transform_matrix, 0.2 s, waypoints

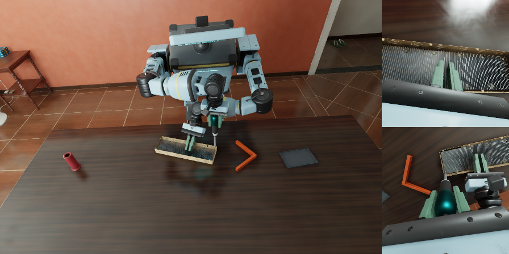R 517 34 199, 1 0 -100, -27 -96 0, 34. L 509 -101 29, 64 -31 -70, -44 -90 0, 9. Base. Camera 1240 -22 887, -72 -5 -69, 0 100 -8
right matrix: 0.963 -0.270 0.006 0.517 -0.270 -0.963 0.002 0.034 0.006 -0.003 -1.000 0.199; gripper: 0.034
left matrix: 0.627 -0.437 0.644 0.509 -0.306 -0.899 -0.312 -0.101 0.716 -0.001 -0.698 0.029; gripper: 0.009
base: 0.000 0.000 0.000

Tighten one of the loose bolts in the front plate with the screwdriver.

right matrix: 0.959 -0.283 0.011 0.519 -0.283 -0.959 0.001 0.032 0.010 -0.004 -1.000 0.197; gripper: 0.020
left matrix: 0.632 -0.444 0.635 0.509 -0.315 -0.896 -0.313 -0.100 0.708 -0.002 -0.706 0.024; gripper: 0.010
base: 0.000 0.000 0.001
